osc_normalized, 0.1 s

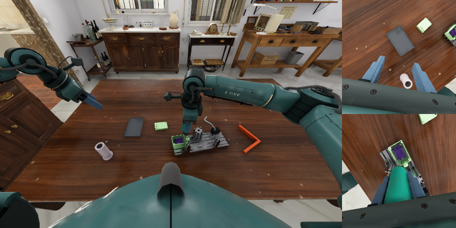R 422 -69 178, 0 0 -100, 100 -10 0, 36. L 480 314 259, 30 -30 -91, -71 -71 0, 60. Base. Head 0 45. Camera 110 0 560, 71 0 -71, 0 -100 0

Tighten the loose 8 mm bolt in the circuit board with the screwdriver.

[0.000, 0.000, -0.008, 0.000, 0.000, 0.000, 0.99, 0.000, 0.000, 0.000, 0.000, 0.000, 0.000, -0.10, 0.000, 0.000, 0.000, 0.000, 0.000]
